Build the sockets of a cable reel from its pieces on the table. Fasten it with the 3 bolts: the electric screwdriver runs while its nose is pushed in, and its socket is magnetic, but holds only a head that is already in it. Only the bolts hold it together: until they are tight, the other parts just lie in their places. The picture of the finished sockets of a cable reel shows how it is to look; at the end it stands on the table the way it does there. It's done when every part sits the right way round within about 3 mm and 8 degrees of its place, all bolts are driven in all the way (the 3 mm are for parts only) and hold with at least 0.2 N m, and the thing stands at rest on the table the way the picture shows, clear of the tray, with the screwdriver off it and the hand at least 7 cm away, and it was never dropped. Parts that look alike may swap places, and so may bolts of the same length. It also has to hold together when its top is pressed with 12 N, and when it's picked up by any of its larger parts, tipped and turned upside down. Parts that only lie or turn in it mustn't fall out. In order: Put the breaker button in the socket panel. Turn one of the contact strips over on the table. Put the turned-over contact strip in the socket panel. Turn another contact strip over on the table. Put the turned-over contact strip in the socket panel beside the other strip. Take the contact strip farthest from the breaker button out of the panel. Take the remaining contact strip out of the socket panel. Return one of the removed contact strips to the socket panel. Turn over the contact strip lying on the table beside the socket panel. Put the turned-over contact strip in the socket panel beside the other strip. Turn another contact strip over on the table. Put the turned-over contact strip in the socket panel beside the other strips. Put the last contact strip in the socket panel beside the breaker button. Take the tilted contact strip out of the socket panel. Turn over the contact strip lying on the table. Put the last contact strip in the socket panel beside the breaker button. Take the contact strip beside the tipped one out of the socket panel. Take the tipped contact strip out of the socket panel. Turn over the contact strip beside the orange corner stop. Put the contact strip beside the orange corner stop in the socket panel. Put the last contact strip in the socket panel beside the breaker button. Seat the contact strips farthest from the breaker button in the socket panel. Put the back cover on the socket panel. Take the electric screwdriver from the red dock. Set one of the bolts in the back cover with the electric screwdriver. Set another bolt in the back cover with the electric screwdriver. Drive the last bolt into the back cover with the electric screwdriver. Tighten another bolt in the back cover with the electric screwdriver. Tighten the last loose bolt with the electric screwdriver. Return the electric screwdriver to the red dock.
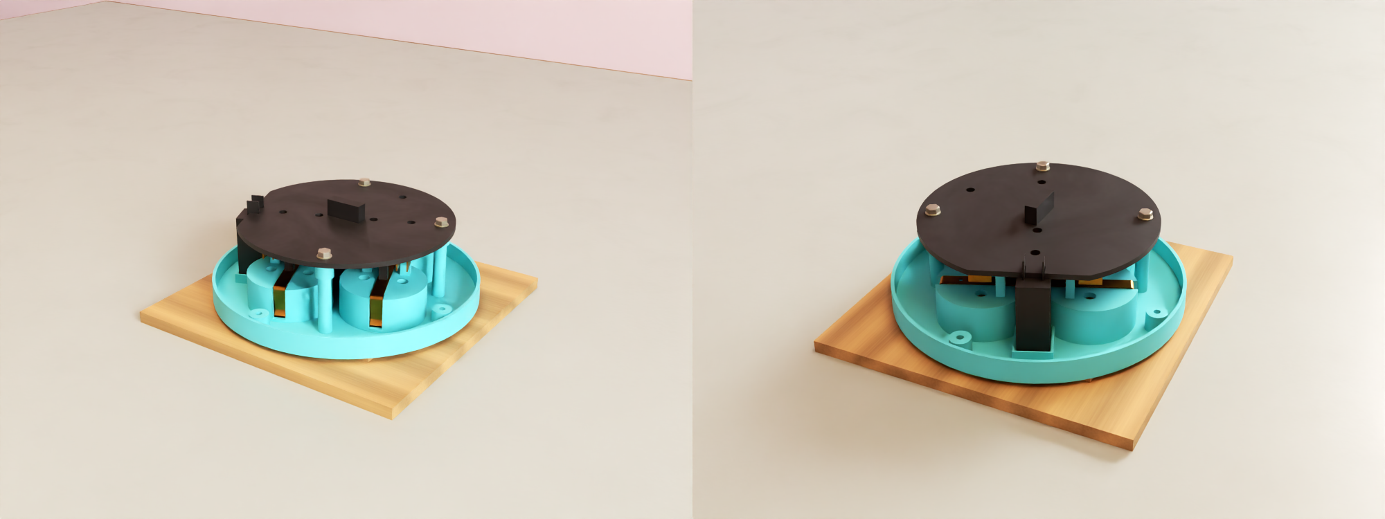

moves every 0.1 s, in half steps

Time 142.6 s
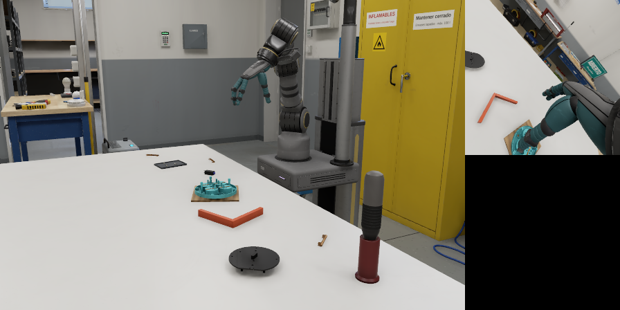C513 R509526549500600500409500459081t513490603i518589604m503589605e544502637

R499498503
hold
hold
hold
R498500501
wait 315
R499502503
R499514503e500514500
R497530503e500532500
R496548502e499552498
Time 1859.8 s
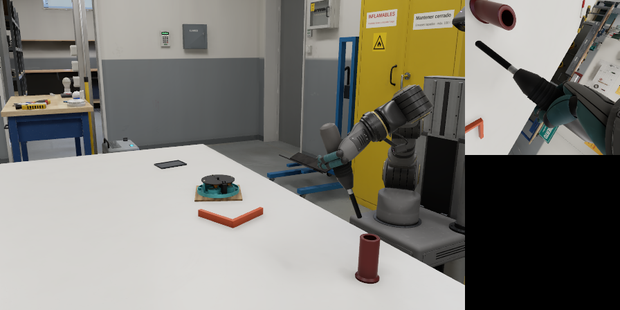C513 R542550469433548557447523418000t514538601i517542603m504532601e613540536

hold
hold
hold
hold
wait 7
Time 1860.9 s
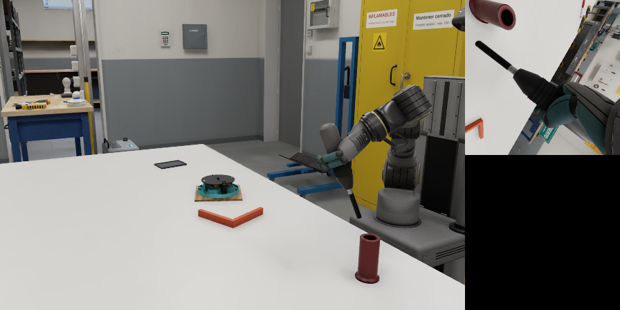C513 R542550469433548557447523418000t514538601i517542603m504532601e613540535

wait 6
R502496499498498501500
R509492494497494503500
R519488484496486510500
R532486472493478516500
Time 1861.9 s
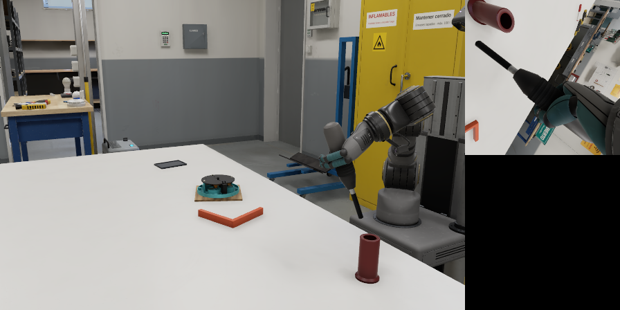C513 R544550467429546553450520416000t514538601i517542603m504532601e614539536

R544482460494468522500
R558478451492462527500
R564476446490456530500
R565476443489454531500
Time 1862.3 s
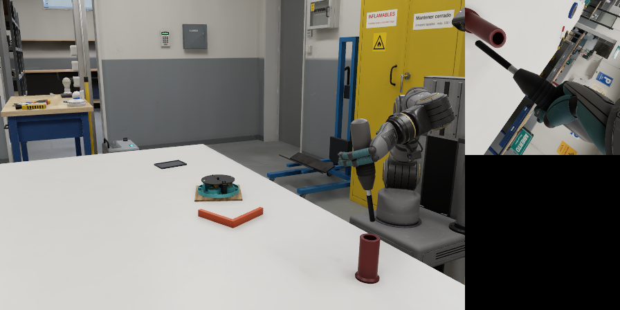C513 R552546458413536534467509406000t514538601i517542603m504532601e620533542

R561476447490456528500
R551480456491462525500
R540484466493470520500
R526488479494480513500
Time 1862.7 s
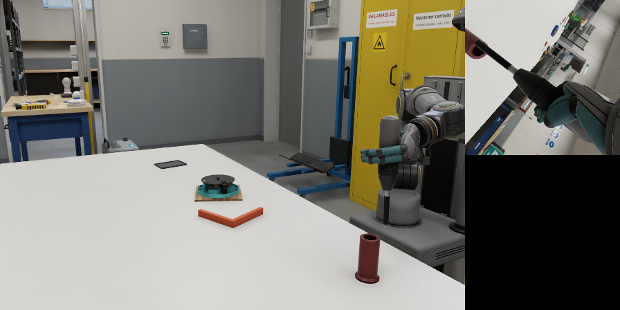C513 R561543450404523513486501401000t514538601i517542603m504532601e624529547

R514492488497488508500
hold
hold
hold
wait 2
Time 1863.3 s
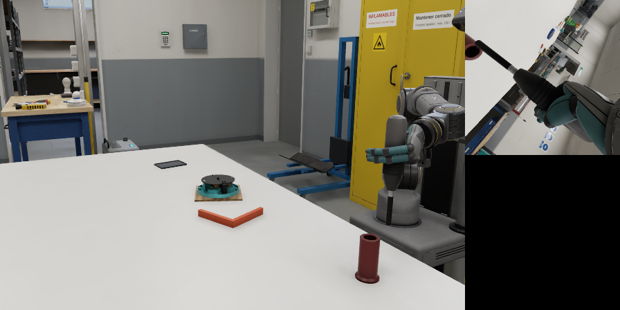C513 R562542448403520510490500400000t514538601i517542603m504532601e624529548

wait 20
R489498500
R477498496
R461502494500500500500
R452504494
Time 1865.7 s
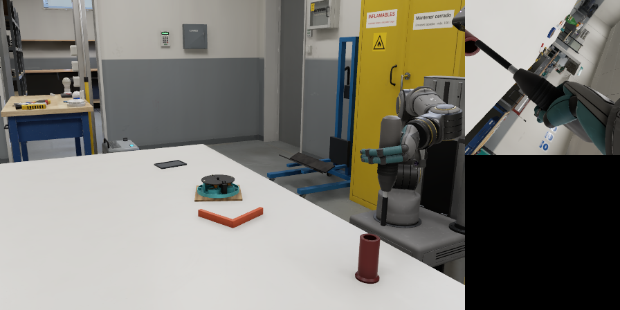C513 R558542447403520510490500401000t514538601i517542603m504532601e623530547

R457510494500498500500
R466514496
R482520499
R490520502
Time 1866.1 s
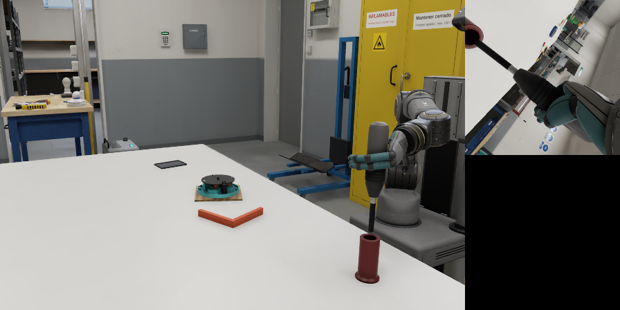C513 R553545446402520509491500400000t514538601i517542603m504532601e621531545

hold
R499504503
R501500502
hold
hold
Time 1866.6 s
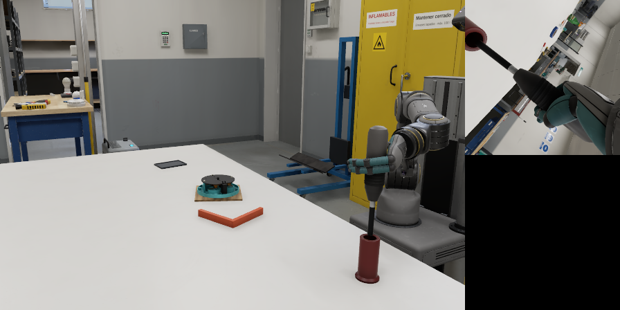C513 R553547446402520509491500400000t514538601i517542603m504532601e621531545

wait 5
R499502503
R499508503
R499512503
R499512503500500500500
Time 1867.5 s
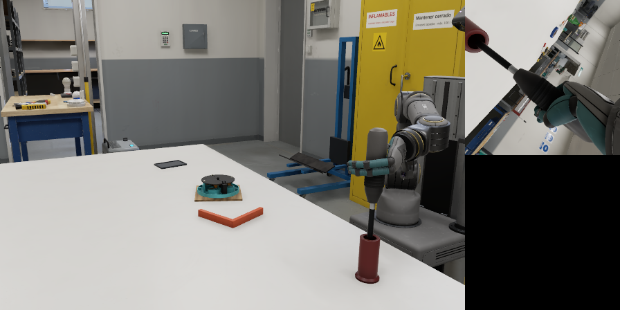C513 R553548446402520509491500400000t514538601i517542603m504532601e621531545

R500512504
R499512503
R501510502
R500508500
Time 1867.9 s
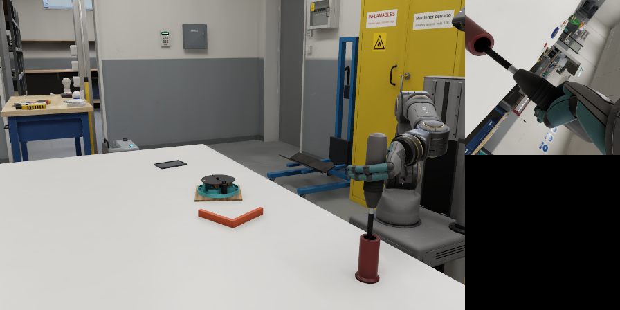C513 R553550446402519509491500400000t514538601i517542603m504532601e621531545

hold
hold
hold
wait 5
R501500502
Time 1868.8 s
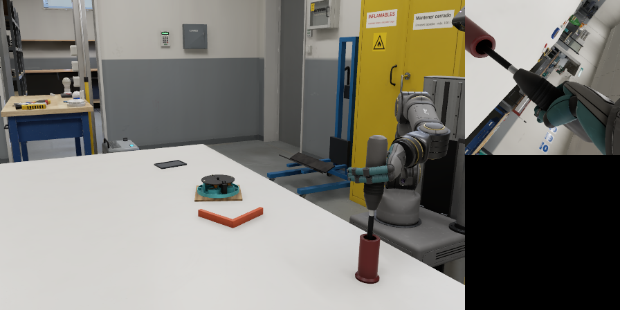C513 R553551446402519509491500400000t514538601i517542603m504532601e621531544

R500510500
R500522500
R499532498
R500538500
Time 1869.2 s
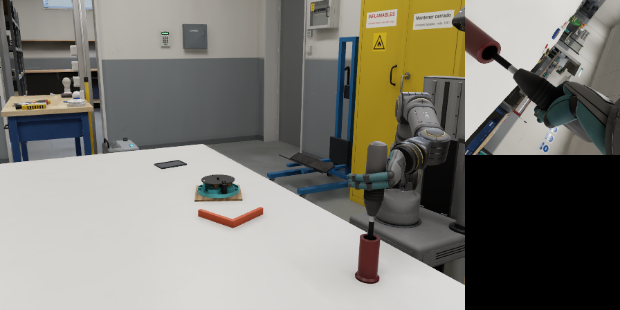C513 R553555446402519509491500400000t514538601i517542603m504532601e621532544

R500540500
R500540500
R498534501
R498526501
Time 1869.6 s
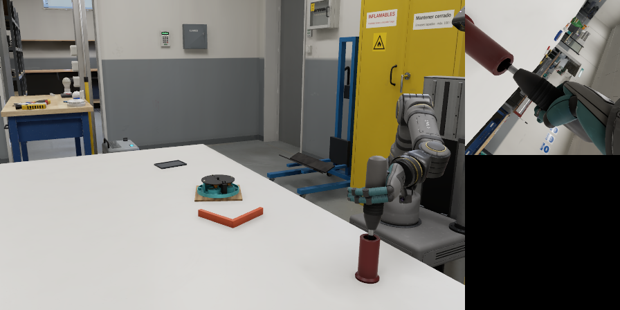C513 R553561446402519509491500400000t514538601i517542603m504532601e621532542

hold
R499506503
hold
hold
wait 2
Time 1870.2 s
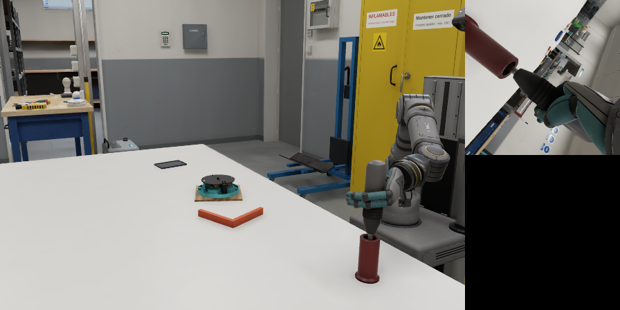C513 R553563446402519509491500400000t514538601i517542603m504532601e621533542

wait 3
R499500503
R499506503
R499508503
R499510503
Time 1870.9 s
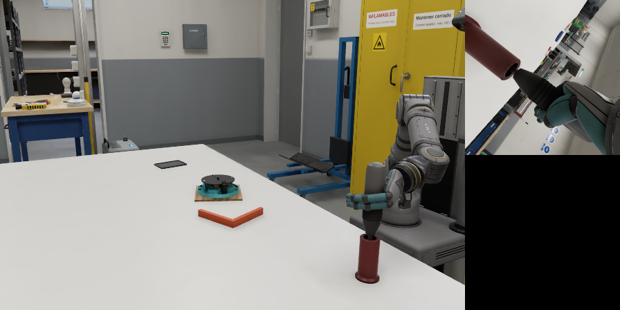C513 R553564446402519509491500400000t514538601i517542603m504532601e621533542

R499508503
R499510503
R499510503
R499510503
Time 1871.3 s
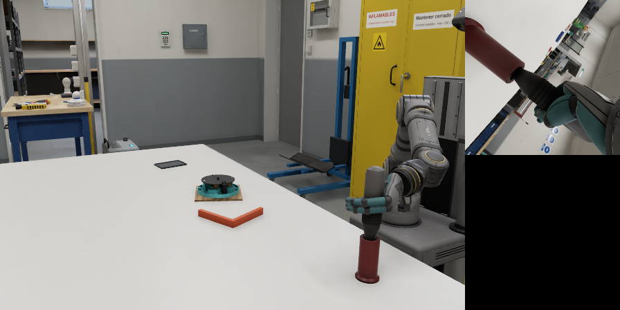C513 R553566446402519509491500400000t514538601i517542603m504532601e621533541

R499510503
R499508503
R499508503m500503503
R501508502
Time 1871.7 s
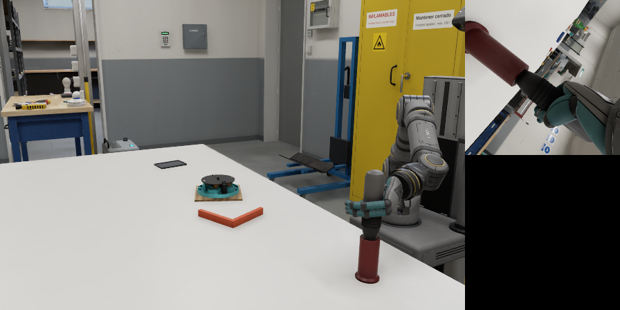C513 R553568446402519509491500400000t514538601i517542603m504531601e621533541

R501508502
R501508502m500503502
R498498501
hold
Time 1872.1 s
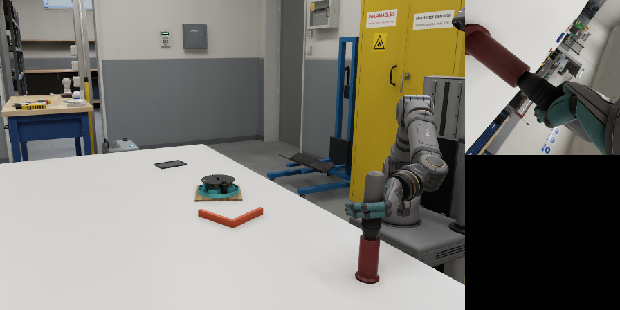C513 R553569446402520509491500400000t514538601i517542603m504532601e621533541

hold
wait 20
Rt505522488i499479486m500502502
R500498500498502501500t502508497i499492496m500501501
Rt500499500i500501500m500501500
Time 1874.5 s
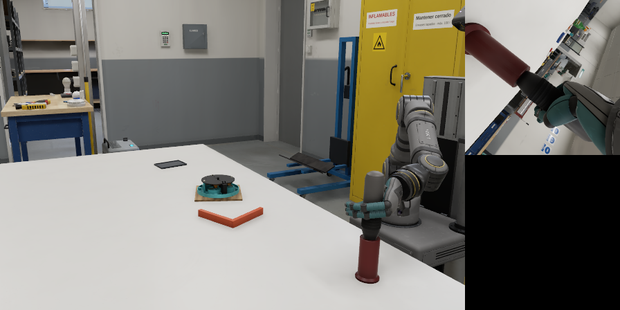C513 R553569446402519509491500400000t514538601i517543603m504531601e621533541

Rt500499500m500502500
Rt500499500i501501500m500503501
Rt500498500i500501500m500504501
Rt499493501i500505500m500510502
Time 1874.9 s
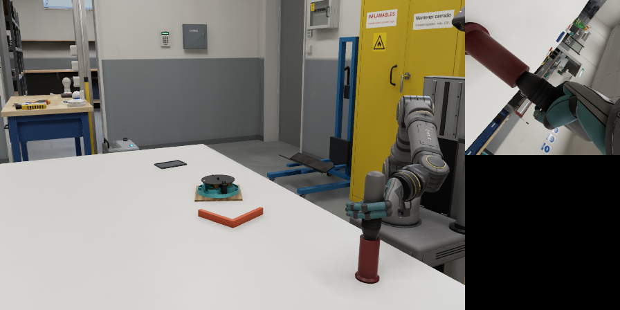C513 R553568446402519509490499400000t514535601i517547604m504534600e621534541

Rt498484503i500514501m500521504
Rt498481503i500517501m500522504
Rt499488502i500509501
Rt500497500i500501500m499507501
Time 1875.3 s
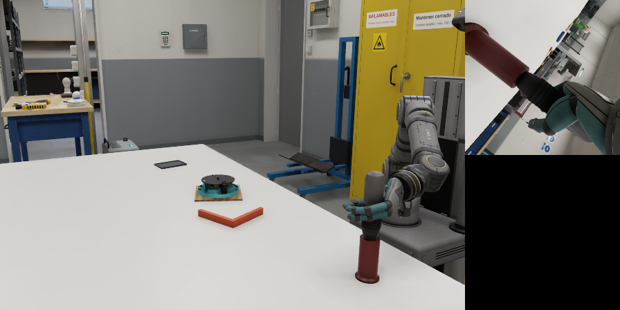C513 R553568446402519509490499400028t512518604i518561605m504556605e621534540

Rt500502500i500497501
Rt500499500i500500501m500504500
Rt500493500i500507500m500509500
Rt500489500i500511499m500512500
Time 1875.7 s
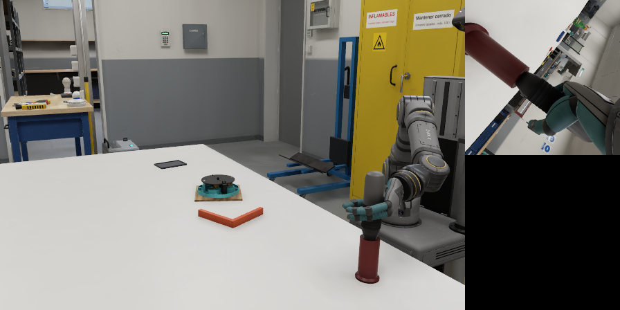C513 R553568446402519509490499400036t513516604i518564605m504563605e621534540

hold
Ri500505500
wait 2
Rt500499500
Rt500498500i500502500m500502500
Rt500492500i500507500m500508500
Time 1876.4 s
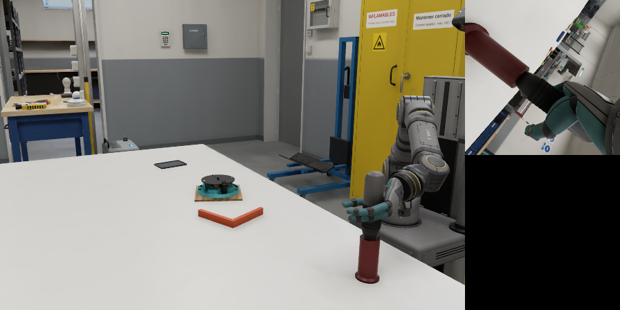C513 R553568446402519509490499400051t512508604i518571605m503570605e621534540

Rt500490500i500509500m500510500
Ri500507500
Rm500504500
hold
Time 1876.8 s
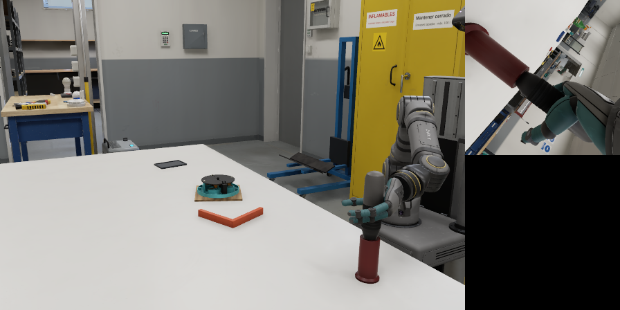C513 R553568446402519509490499400070t512498604i518580605m503581605e621534540

Rt500498500i500502500m500502500
Rt500495500i500505500m500505500
Ri500505500
hold
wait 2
